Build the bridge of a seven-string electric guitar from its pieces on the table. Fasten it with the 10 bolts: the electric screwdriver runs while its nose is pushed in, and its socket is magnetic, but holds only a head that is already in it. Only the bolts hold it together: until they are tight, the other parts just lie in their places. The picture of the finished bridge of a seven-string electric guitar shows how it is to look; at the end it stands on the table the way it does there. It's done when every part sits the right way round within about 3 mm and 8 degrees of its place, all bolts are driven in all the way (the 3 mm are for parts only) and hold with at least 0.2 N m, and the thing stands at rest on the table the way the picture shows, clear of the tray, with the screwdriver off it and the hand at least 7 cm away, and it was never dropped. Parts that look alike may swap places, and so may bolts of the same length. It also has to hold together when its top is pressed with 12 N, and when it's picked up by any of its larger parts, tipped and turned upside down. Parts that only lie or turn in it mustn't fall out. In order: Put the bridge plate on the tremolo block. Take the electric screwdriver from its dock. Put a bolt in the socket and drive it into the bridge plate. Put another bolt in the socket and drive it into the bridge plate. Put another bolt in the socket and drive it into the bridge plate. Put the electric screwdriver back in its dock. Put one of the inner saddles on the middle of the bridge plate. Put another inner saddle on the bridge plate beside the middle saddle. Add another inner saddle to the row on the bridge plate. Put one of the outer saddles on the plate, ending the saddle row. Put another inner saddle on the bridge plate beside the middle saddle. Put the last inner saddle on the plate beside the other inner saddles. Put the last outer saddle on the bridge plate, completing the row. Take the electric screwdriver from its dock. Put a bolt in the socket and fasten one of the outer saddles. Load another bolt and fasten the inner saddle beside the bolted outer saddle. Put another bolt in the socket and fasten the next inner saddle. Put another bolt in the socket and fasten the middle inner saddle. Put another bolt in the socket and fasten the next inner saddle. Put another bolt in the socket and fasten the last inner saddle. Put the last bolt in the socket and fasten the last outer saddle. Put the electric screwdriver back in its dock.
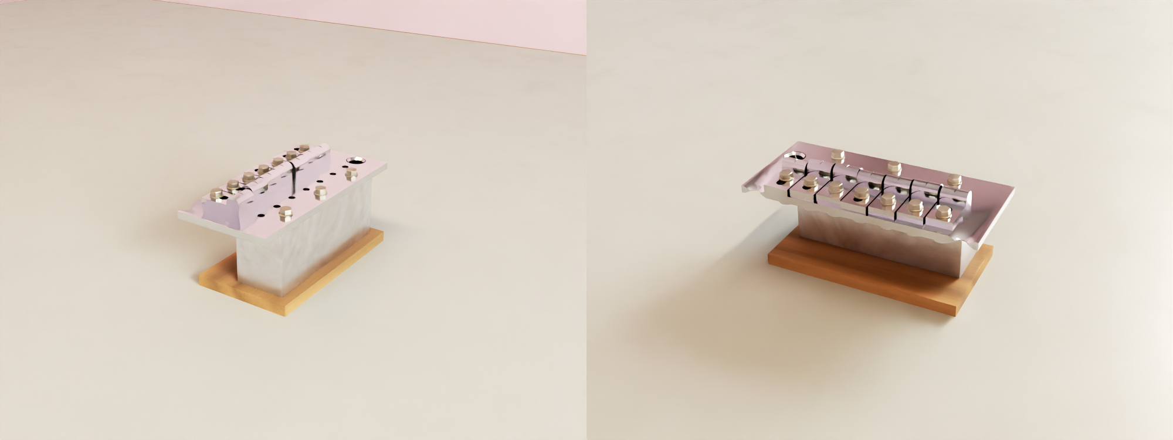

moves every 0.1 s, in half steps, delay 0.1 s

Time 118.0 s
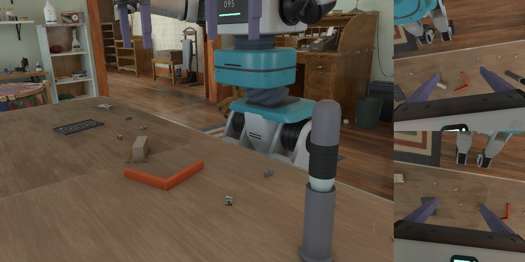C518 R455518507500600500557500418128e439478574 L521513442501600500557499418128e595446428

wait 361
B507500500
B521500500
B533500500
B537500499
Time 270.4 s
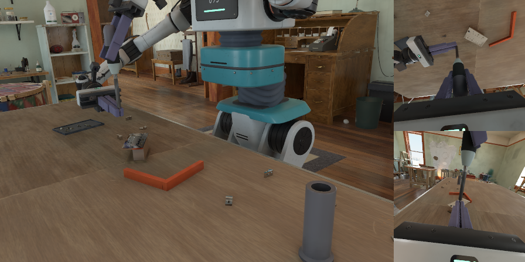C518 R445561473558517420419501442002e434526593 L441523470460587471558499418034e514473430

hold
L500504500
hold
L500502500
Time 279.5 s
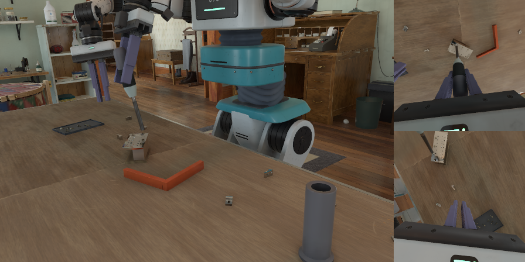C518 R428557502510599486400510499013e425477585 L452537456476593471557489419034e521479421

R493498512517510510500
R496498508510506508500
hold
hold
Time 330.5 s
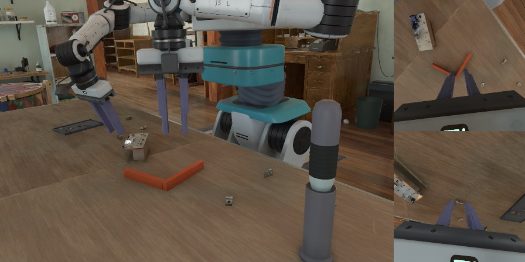C518 R438579486527591530425500566035e437493535 L489559412500600501600500499029e563501404

L537500458
L524502472501500497500
L515500480
hold
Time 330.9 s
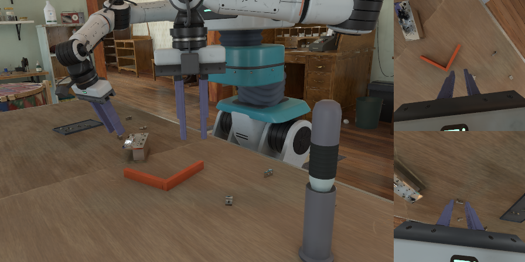C518 R438579486527591530425500566035e437493535 L498558402501600501600499499029e573500403

L502500496
hold
hold
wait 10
R500506500500502500500
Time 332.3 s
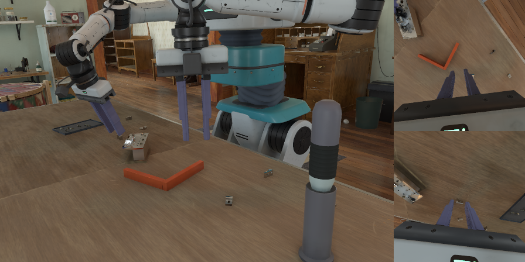C518 R438579486527591530425500566035e437493535 L499558402501600501600499499029e573500403

R500512500
R500518500500502500500
R500522500500502500500
R500520500
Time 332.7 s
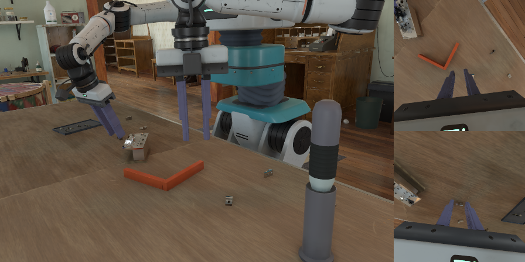C518 R438581486527591530426500567035e437494535 L499558402501600501600499499029e573500403

R499514498
hold
hold
R499504498500500500465
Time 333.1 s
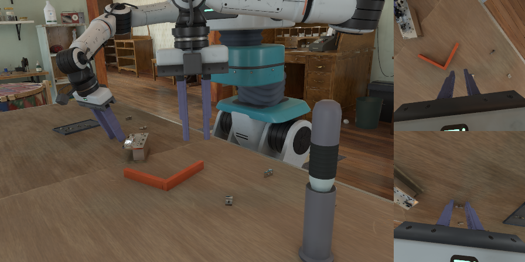C518 R438583486528591530426500568035e438496534 L499558402501600501600499499029e573500403

hold
hold
hold
hold
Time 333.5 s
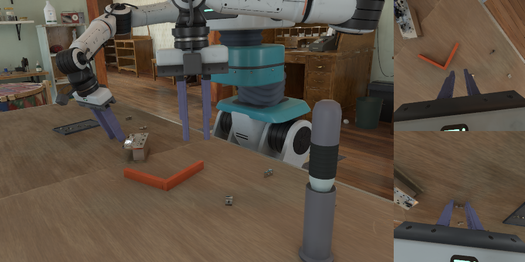C518 R438583486528591530426500568030e438496534 L499558402501600501600499499029e573500403

hold
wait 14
R502500499
R502494499497500499500
R499484498492494496500
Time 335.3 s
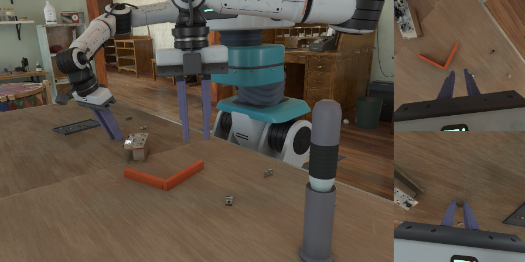C518 R438583486528591530426500568023e438496534 L499558401501600501600499499029e573500403

R496476498484488491500
R501470494473482489500
R504464492464476486500
R506460491454468483500
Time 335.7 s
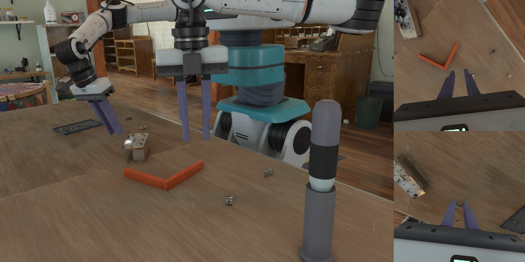C518 R439577485531594516418518555023e431491544 L499558401501600501600499499029e573500403

R505462489446462481500e466488586
R505466487441458484500
R508472483437458489500 L500500500
R509484482435460493500
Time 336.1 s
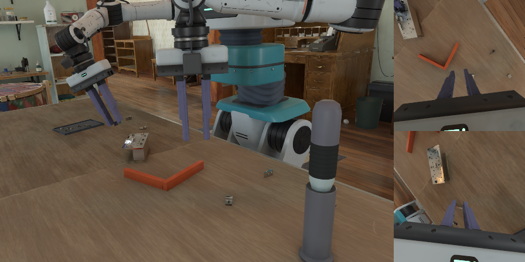C518 R440569482541590486411543514023e425491563 L499558402501600501600499499029e573499403

R507494481434462499500
R507508481433464504500
R507520481432466510500
R508530483434470513500
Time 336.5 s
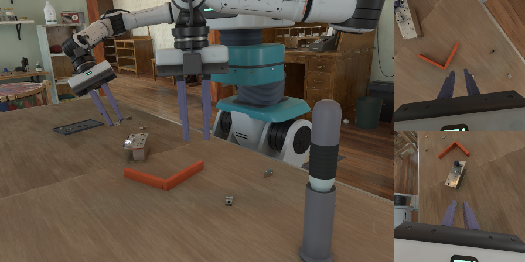C518 R441570479546579459411538473023e424499576 L499558402501600501600499499029e573499403

R505536487440474514500
R505538489449478513500
R502534492458484514500
R502526496471490510500
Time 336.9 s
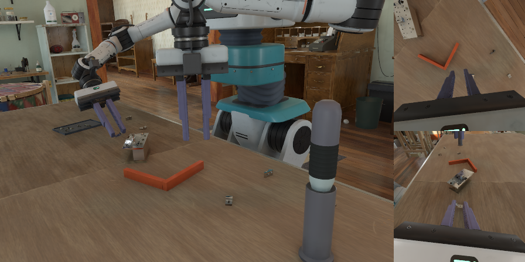C518 R442578476548560436417508445023e430517588 L499558402501600501600499499029e573499403

R502520499483494507500
R502514499492498503500
R501508497
R499508498
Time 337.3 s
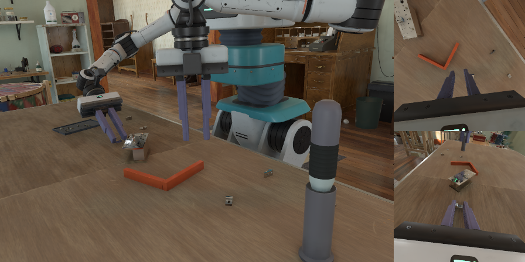C518 R442582476548556432418501443023e432520589 L499558401501600501600499499029e573499403

R500508500500498500515
R501506502500498500512
hold
hold
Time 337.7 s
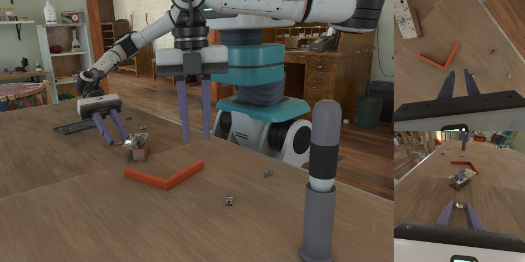C518 R442583476549556433419501442037e432521588 L499558402501600501600499499029e573499403

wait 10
R500500500
R500498500
R497494499503500501500
R497488499506500506500
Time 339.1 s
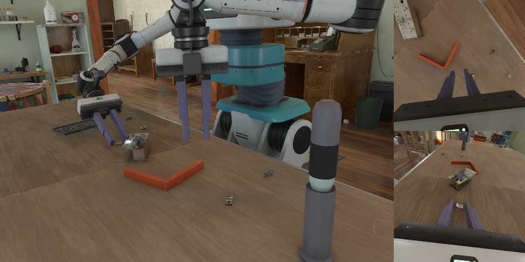C518 R442583476549556433419501442035e432521588 L499558402501600501600499499029e573499403

R498486501511500509500
R499490503518500512500
R499490503523500516500
R499494503529500521500
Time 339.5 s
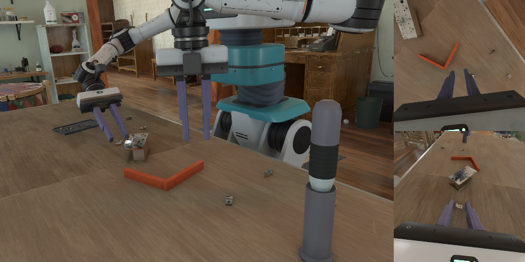C518 R442580477543568441418501442035e428513586 L499558402501600501600499499029e573499403

R498498504534500525500e479436454
R498500504537500526500
R498500504537500526500
R498500504537500526500
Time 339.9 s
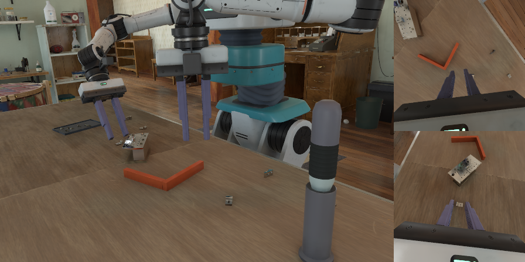C518 R442580477530586459418501442035e425503578 L499558401501600501600499499029e573499403

R498500504537500526500
R497502502537500526500
R496502501533500524500
R497500502526500521500
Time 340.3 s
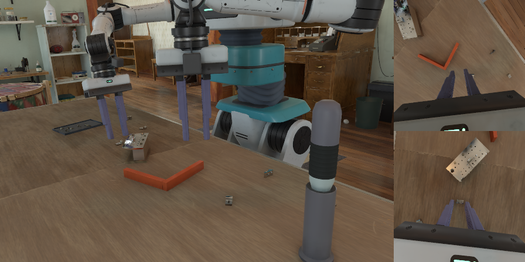C518 R441580478512598484418501442035e426494562 L499558401501600501600499499029e573499403

R498500504521500517500
R498500501515500512500
R499500498509500506500
R500500500504500502500
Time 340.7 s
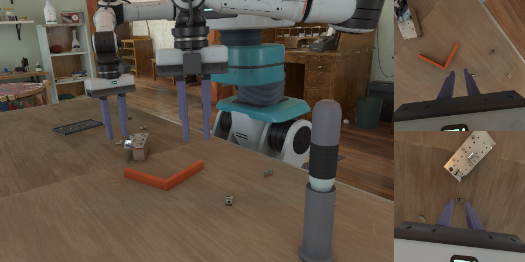C518 R440580478501600499418500443035e429490549 L499558401501600501600499499029e573499403

hold
hold
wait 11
R502506499
R502514499
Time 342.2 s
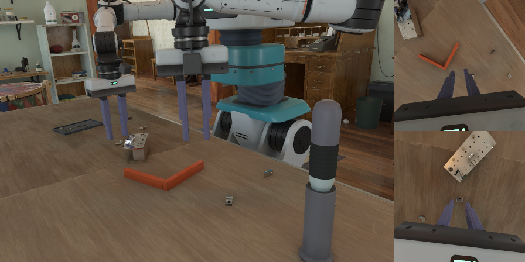C518 R440580478500600500418500443035e430490549 L499558401501600501600499499029e573499403

R500520500
R500522500
R500518500
R500510500
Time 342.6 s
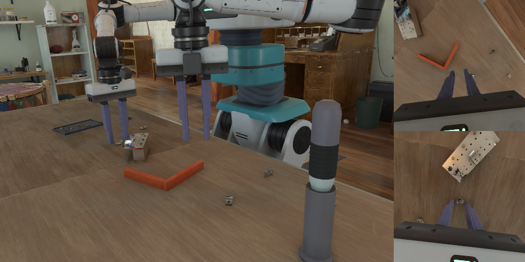C518 R441584478501600500418500443035e430492548 L499558401501600501600499499029e573499403

R499504498
R499502498500500500465
hold
hold
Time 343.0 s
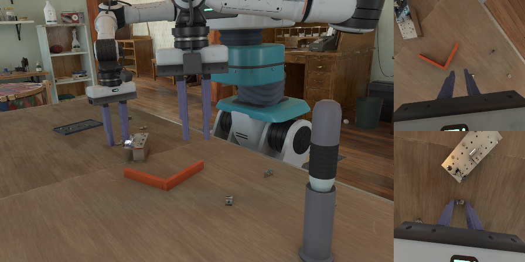C518 R440585478500600500418500443035e430493548 L499558402501600501600499499029e573499403

hold
hold
hold
hold
hold
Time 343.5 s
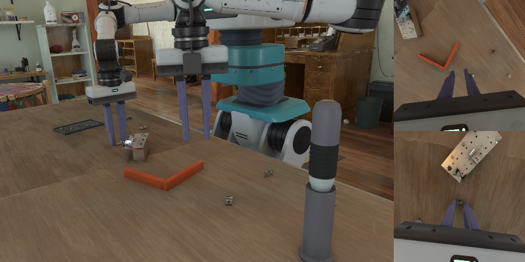C518 R440585478501600500418500443023e430493548 L499558402501600501600499499029e573499403

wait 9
R500500500
R500494500500502500500
R502482496500506500500
R508466490500512500500
R513452484500520500500
R518438476500528500500
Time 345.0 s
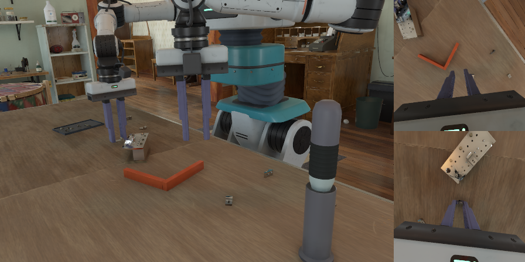C518 R441581477500600500415500447023e430491548 L499558402501600501600499499029e573499403

R526436463502534499500e516462467
R537444451502542499500
R542460445501544502500
R541486446499540503500
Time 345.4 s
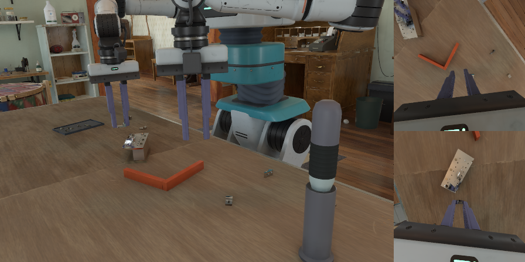C518 R447568469501600500404501470023e433484541 L499558402501600501600499499029e573499403

R535504452498534501500
R526516460499526498500
R517520472499518498500
R509518484498510501500
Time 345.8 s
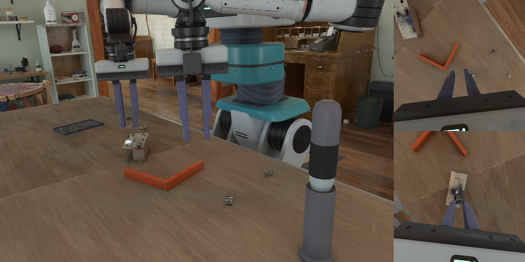C518 R455568458501600501400501498023e441486529 L499558402501600501600499499029e573499403

R504510495
R500504500
R498502501
hold
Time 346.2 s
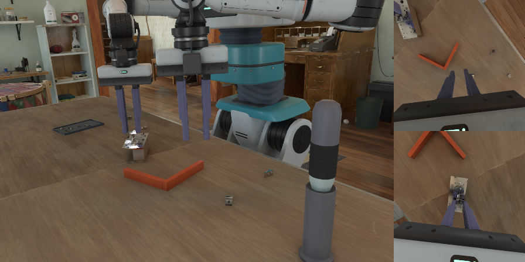C518 R456570457500600500400500501023e442486528 L499558402501600501600499499029e573499403

hold
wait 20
R500506500
R498510501
R498512501503500501500
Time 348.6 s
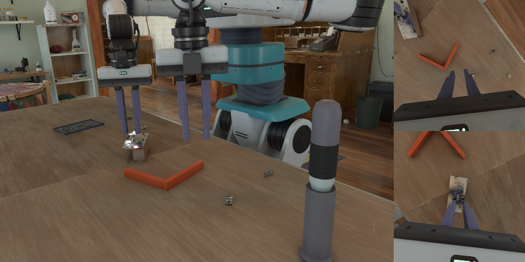C518 R456571457500600500400500501023e442487528 L499558401501600501600499499029e573499403

R498512501
R502510499
R501508497
hold
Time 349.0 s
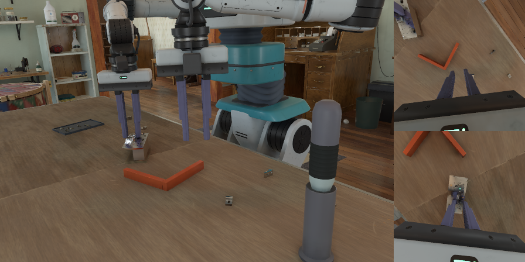C518 R456573457500600501400500501023e443488527 L499558402501600501600499499029e573499403

R500504500
R500506500
hold
hold
hold
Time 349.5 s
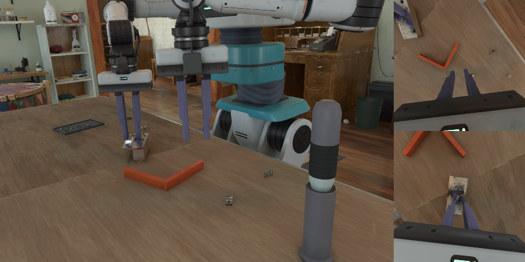C518 R456574456500600501400500501023e443488527 L499558402501600501600499499029e573499403

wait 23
R500504500500500500514
R500502500500500500506
hold
hold
hold
hold
R501500502
R501496502
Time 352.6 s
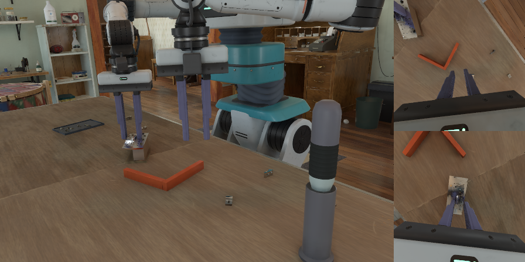C518 R456574456500600501400500501029e443488527 L499558402501600501600499499029e573499403

R500488500
R499480498
R499476498
R499478498
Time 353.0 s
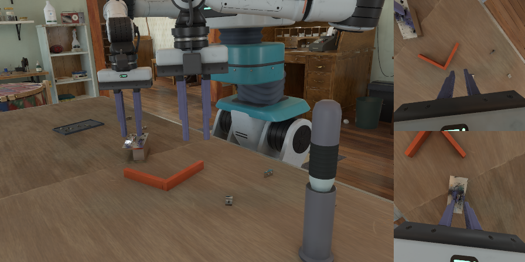C518 R456571456500600501400500501029e442486528 L499558401501600501600499499029e573499403

R500486500
R500494500
hold
hold
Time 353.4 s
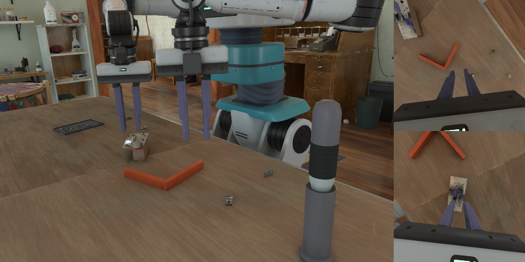C518 R456568456500600501400500501029e442485528 L499558402501600501600499499029e573499403

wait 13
R498498501
R498496501
R500490510500502500505
R500484522500504500500
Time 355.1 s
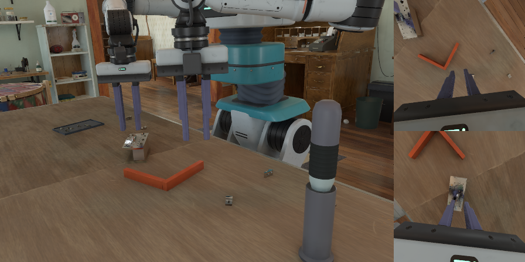C518 R456568456500600501400500501029e442485528 L499558402501600501600499499029e573499403

R500482536500508500504
R500484550500510500500
R500486568500514500505
R500488582502516499500
